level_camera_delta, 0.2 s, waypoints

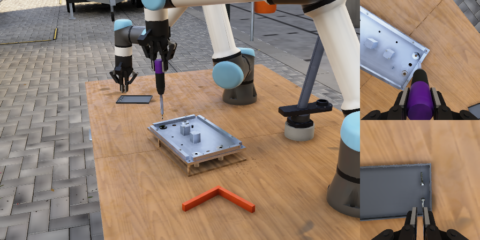R -272 579 1831, -7 100 0, -99 -7 15, 8. L -81 366 1396, 1 100 2, -85 0 52, 31. Camera 1393, -1 38 93, 100 4 0

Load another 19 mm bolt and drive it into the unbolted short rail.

R496501503501502503501 L500499500500500500469
